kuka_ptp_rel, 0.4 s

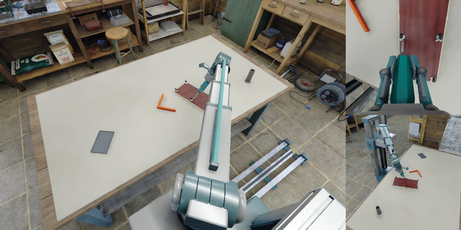R joints 47 85 139 139 21 -91 -64, 593 -467 136, 19 32 -93, 30 -92 -25, 28. Torso joints 680. Base. Camera 18 130 902, 51 -33 -79, -54 -84 0

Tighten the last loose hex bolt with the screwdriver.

PTP_REL {A1 -0.82, A2 0.46, A3 -1.7, A4 -1.7, A5 -1.85, A6 0.37, A7 0.91}
GRIP(0.1)
